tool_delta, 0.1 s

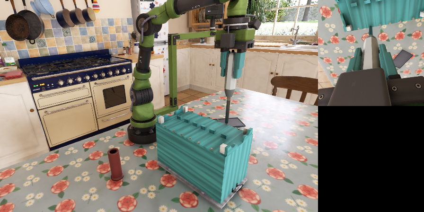R 212 140 568, 1 100 0, -67 1 74, 32. Camera 500, -2 39 92, 100 5 0

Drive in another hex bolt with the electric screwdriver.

R500500505500500500469
